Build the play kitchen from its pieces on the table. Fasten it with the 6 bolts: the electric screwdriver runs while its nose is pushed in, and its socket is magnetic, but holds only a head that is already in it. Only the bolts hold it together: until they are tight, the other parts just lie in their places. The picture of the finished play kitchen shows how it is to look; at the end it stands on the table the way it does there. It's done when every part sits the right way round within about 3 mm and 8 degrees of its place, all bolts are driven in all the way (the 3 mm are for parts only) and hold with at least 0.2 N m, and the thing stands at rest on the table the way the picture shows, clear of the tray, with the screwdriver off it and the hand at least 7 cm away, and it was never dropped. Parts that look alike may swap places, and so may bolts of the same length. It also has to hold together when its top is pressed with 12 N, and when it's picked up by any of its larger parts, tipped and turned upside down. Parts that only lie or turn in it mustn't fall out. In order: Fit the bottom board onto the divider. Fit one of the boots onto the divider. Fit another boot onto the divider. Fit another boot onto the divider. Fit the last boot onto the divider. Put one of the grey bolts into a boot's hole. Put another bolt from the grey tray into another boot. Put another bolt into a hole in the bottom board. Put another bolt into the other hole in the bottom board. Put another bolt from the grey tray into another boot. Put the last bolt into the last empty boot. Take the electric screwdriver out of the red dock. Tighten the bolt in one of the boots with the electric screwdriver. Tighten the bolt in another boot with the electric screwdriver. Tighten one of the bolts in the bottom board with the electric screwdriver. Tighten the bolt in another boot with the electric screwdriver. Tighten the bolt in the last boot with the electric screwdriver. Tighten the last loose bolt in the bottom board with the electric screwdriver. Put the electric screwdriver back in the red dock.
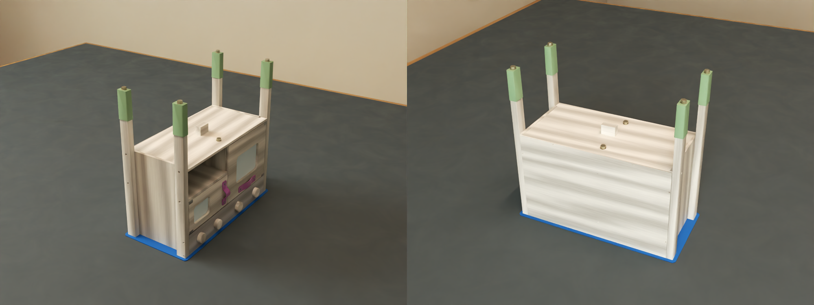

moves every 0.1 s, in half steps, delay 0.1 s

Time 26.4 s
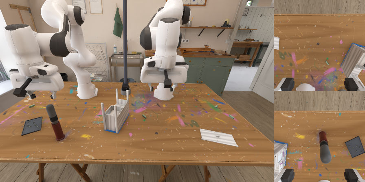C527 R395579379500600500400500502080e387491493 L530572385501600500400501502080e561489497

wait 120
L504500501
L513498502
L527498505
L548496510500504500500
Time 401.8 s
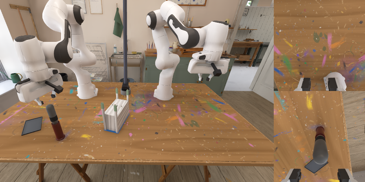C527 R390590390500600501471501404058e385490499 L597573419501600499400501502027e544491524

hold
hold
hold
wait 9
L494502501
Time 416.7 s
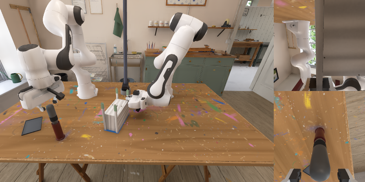C527 R390599390500600501471501404058e387491494 L484618447405509530470500405008e576505463

R500520500
R500516500
R500512498
R500508500 L500504500
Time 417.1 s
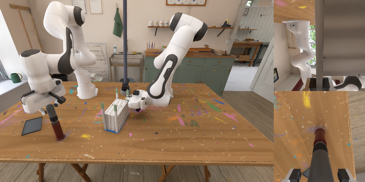C527 R390604390500600500471500404058e388492491 L484618447405509530470500405008e576505463

R500504500
hold
L500502500
R500500500500500498460
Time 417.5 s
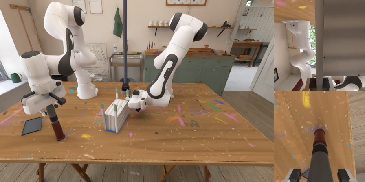C527 R390605390500600500471500404058e388492490 L484618447405509530470500405008e576505463

R500500500500500498460
R498500500500500500460
R500500500500500502460
R500500500500500500464
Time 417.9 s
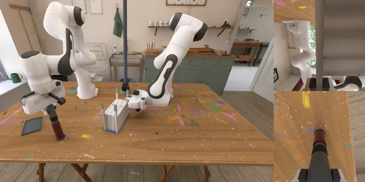C527 R390605390501600500471500404035e388492490 L484618447405509530470500405008e576505463

L500504500
hold
hold
L500502500
hold
hold
hold
hold
hold
L500504500
hold
hold
L500502500
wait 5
L500504500
hold
R500498500
R500488500 L500502500
R500472500
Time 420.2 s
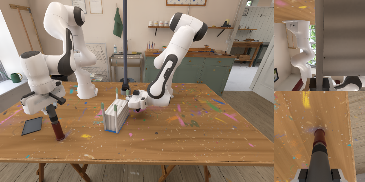C527 R390605390501600500471500404035e388492490 L484618447405509530470500405008e576505463

R502448498
R501426496
R502410498
R502400500
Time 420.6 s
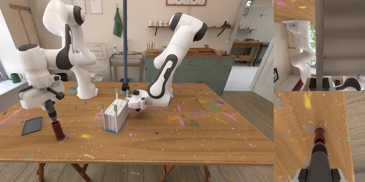C527 R390596390501600500471500404035e386490496 L484618447405509530470500405008e576505463

R502396500 L500504500
R500394500
R498394500
R504394499
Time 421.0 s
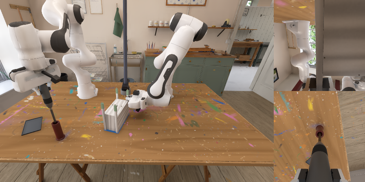C527 R390574390501600500471500404035e383489505 L484618447405509530470500405008e576506463

R525406504 L500502500
R550422510
R574444518e496500513
R590462525
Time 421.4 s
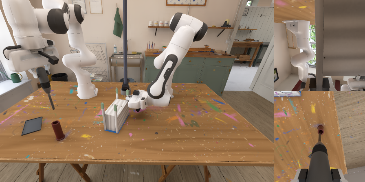C527 R395555391501600500470500404035e382488510 L484618447405509530470500405008e576506463

R598476528
R598480526 L500504500
R598482528
R600484529
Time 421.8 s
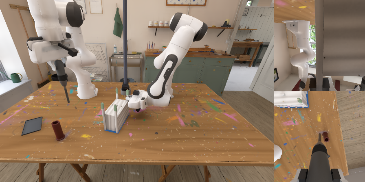C527 R415549396500600500470500405035e382488512 L484618447405509530470500405008e576505463

R600486527 L500502500
R600490525
R591494523
R579500521
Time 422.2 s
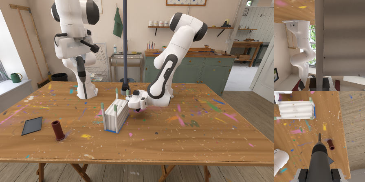C527 R437546402500600500470500404035e385488511 L484618447405509530470500405008e576505463

R562506516
R549510512 L500504500
R529512505
R514512502
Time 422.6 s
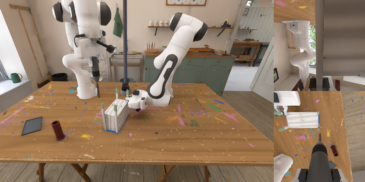C527 R451547405500600500471500404035e389488509 L484618447405509530470500405008e576505463

L500502500
hold
hold
R500498500
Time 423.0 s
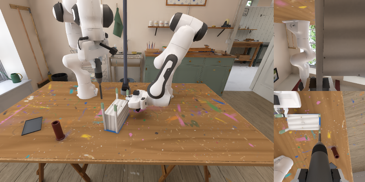C527 R453549406501600500471500404035e390488508 L484618447405509530470500405008e576505463

hold
hold
hold
L500504500
hold
L500502500
hold
hold
hold
hold
L500504500
hold
L500502500
hold
hold
hold
hold
L500504500
hold
L500502500
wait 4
L500504500
R498506502
R496516503
R496524503 L500502500
R498524500
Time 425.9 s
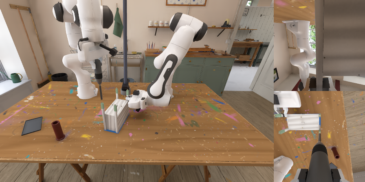C527 R452551406501600500471500404035e389488508 L484618447405509530470500405008e576505463

R500520500
R500516500
R500514502
R498514502
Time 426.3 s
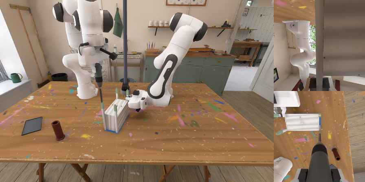C527 R452555406501600500471500404035e389488508 L484618447405509530470500405008e576505463

hold
L500504500
R498508502502502502500
R498510502
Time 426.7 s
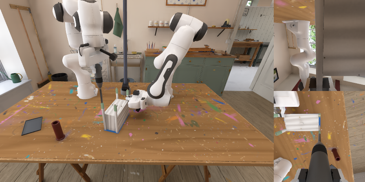C527 R452556406501600499471500404035e389488508 L484618447405509530470500405008e576505463

R498512502 L500502500
hold
R498512502
hold
